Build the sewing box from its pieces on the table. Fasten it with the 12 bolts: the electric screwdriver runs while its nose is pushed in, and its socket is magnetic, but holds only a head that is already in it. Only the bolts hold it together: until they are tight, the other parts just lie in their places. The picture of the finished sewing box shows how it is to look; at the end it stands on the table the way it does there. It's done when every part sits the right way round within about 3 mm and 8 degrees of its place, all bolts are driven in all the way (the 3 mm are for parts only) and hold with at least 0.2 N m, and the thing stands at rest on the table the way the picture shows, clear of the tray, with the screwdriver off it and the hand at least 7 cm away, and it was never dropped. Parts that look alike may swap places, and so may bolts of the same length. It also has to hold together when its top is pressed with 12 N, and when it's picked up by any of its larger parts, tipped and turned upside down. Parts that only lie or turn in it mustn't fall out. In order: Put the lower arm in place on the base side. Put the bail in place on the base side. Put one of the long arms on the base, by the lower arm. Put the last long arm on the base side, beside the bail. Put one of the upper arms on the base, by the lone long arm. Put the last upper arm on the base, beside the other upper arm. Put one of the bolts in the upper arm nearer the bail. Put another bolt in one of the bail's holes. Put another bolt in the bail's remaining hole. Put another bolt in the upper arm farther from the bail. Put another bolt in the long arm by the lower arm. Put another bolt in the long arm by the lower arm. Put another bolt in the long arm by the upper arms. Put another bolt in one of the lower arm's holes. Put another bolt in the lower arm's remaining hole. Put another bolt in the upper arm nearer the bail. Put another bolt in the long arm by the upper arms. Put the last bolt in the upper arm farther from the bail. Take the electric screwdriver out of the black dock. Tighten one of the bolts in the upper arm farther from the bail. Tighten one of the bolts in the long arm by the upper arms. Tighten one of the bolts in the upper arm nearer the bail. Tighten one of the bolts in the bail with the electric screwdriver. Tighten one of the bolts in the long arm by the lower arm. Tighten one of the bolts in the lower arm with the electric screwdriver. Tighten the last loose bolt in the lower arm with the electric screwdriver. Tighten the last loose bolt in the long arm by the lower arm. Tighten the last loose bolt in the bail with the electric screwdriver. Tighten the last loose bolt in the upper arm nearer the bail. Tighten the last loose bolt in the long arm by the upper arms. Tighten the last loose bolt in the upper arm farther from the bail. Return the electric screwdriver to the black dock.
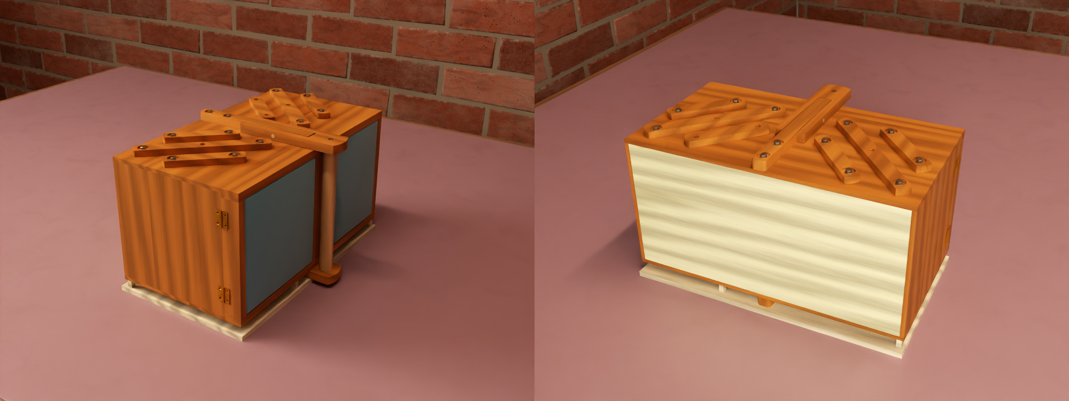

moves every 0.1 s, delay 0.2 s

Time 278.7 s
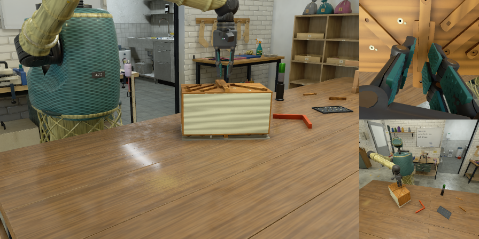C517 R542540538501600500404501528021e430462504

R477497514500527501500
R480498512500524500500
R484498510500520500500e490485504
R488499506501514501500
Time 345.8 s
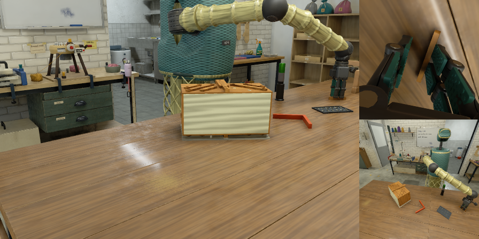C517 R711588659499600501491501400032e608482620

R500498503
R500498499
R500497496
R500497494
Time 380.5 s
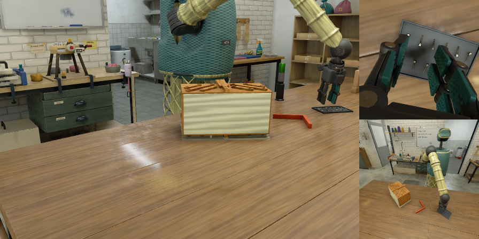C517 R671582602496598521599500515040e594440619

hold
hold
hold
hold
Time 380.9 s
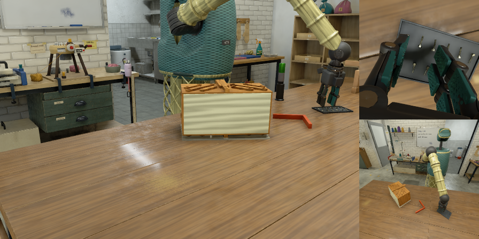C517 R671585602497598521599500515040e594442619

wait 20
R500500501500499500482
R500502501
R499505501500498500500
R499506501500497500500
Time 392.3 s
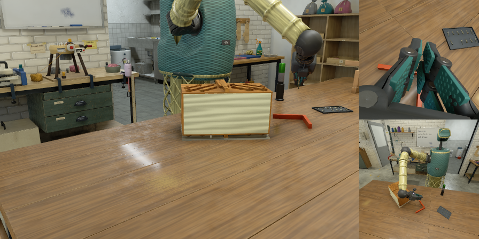C517 R620550559522562576596501472006e533445579

R471489475510508496500
R463487469512509495500
R461487466513510495500
R461487466513511494500
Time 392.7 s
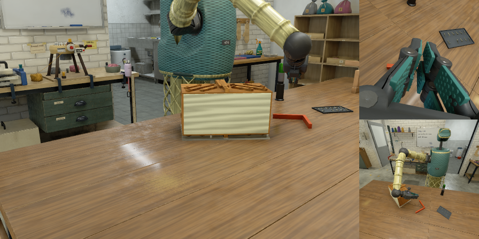C517 R611547551530552580593502464006e523450575

R460488467513511493500
R459487469513511493500e460524492
R459489469513511493500
R458490469512511492500
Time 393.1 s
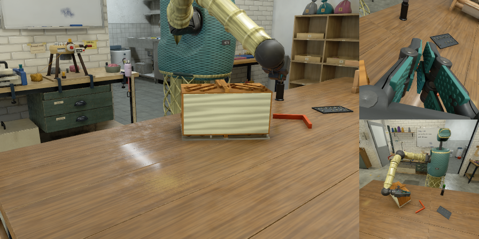C517 R594541536547534582587502450006e507458571

R457492470512511492500
R457492472512511491500
R460494475511510491500
R466498478509509492500
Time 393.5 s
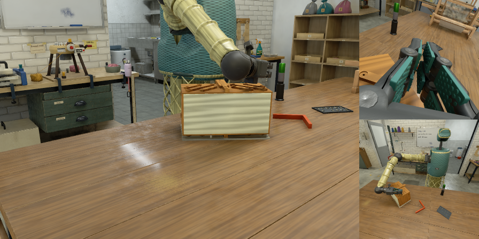C517 R576537522562513577578503437006e491468569

R476504484506507494500
R488511492504504496500
R497513498
R501509500
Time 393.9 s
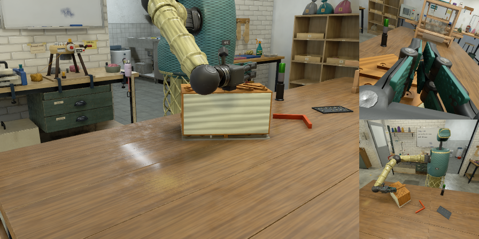C517 R561536512572496569569503428006e481477569

R501503501
hold
hold
R501500501
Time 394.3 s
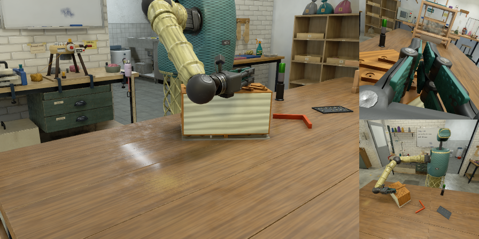C517 R560540512573494568568503427006e481481569

hold
hold
hold
hold
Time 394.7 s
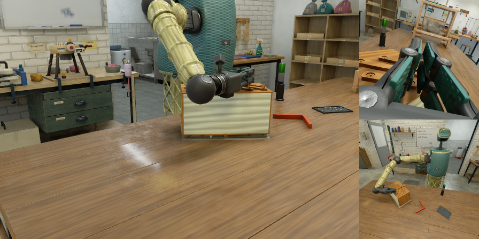C517 R560540512573494568568503427006e481481569

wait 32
R501501501
R501503501
R501504501
R501503501
hold
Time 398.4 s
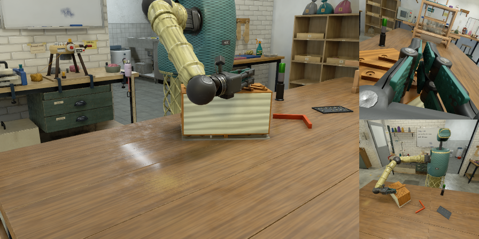C517 R560541512573494568568503427006e482481568

R501500501
R501501500
R501502500
hold
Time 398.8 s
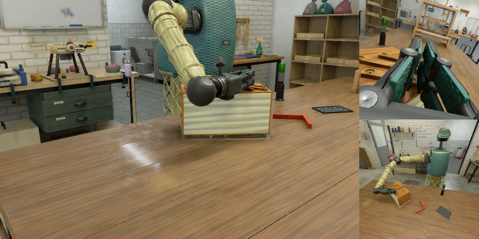C517 R560542512573494568568503427006e482482568

R500500501
R500500501
R500501501
R500503501
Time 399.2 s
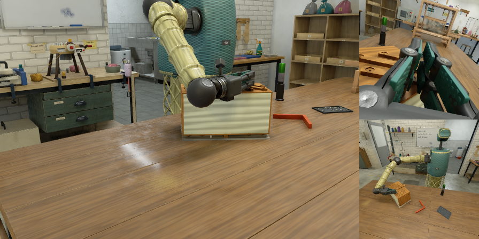C517 R560543512573494568568503427006e482482568

R500500501
hold
hold
R501499500
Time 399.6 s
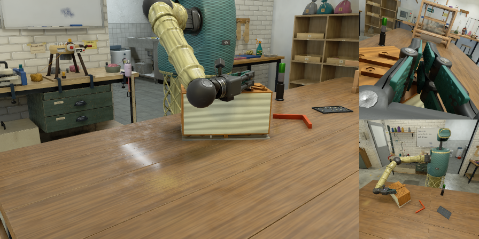C517 R560543512573494568568503427006e482483568

hold
hold
hold
hold
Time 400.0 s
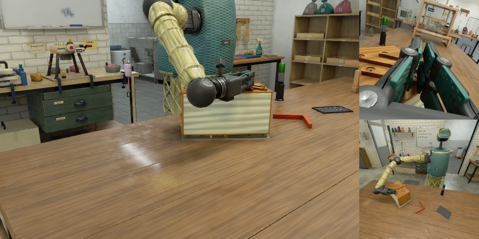C517 R560543512573494568569504427006e482482568

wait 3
R501500501
hold
R500501501
hold
R500500500
hold
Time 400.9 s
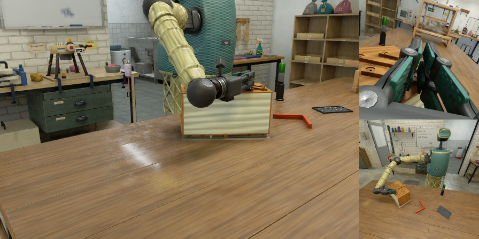C517 R560543512573494568568503427006e482482568

R501499500
R501499501
hold
R501499501
hold
R500499501
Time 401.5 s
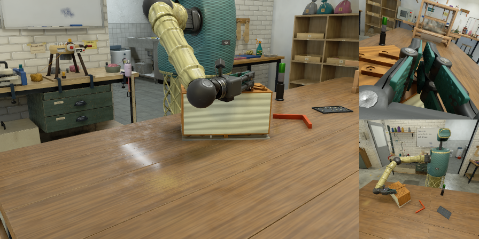C517 R560543512573494568568503427006e482482568

hold
hold
hold
hold
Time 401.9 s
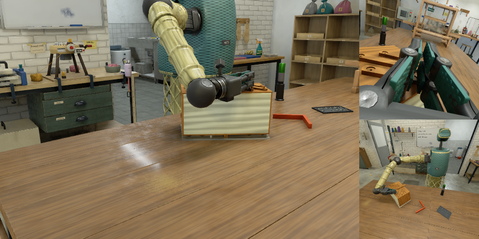C517 R560543512573494568568503427006e482482568

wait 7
R500500500
R500501500
R500502501
R500503501
R501504501
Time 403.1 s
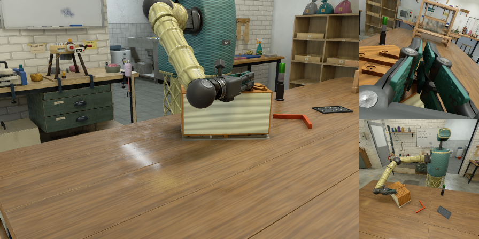C517 R560544512573494568568503427006e482483568

hold
hold
hold
hold
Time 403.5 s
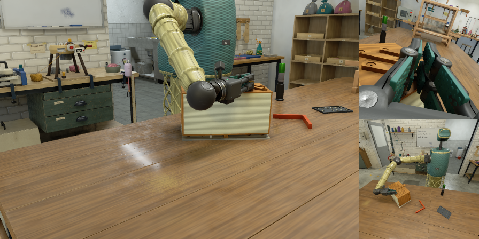C517 R560545512573494568568503427006e483484568

hold
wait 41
R500500500500500500515
R501499500500500500507
R501498501
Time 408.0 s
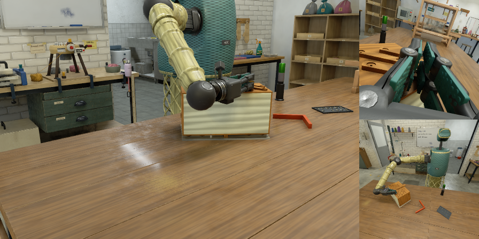C517 R560545512573494568568503427006e483484568

R502490502499501501500
R503479503
R510476510497505503500
R519482519494511507500
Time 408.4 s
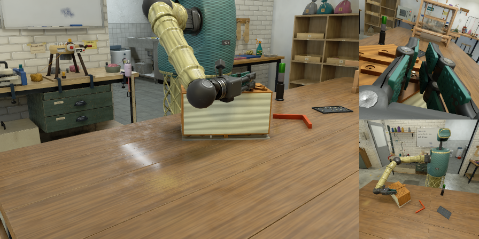C517 R561543512574495568568503427013e482482568

R524486525493514509500
R526487527493514509504
R528488525493514510500
R527489523494515511505
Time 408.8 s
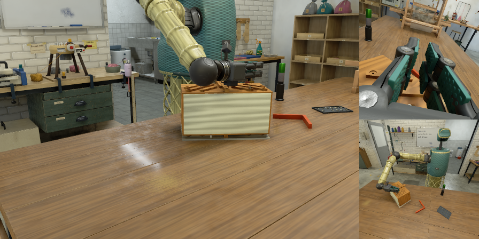C517 R569535520583507556555503417013e472466573

R526490524494515511500
R526491525495515511500
R528493524496515511500
R528495524496514512503
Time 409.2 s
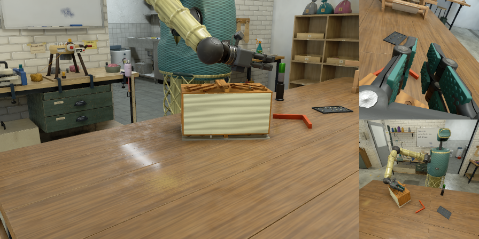C517 R581531530591523536536503407018e462450581

R528498523497514512500
R528499523497515512500
R528501524498515511500
R529501525499515511500
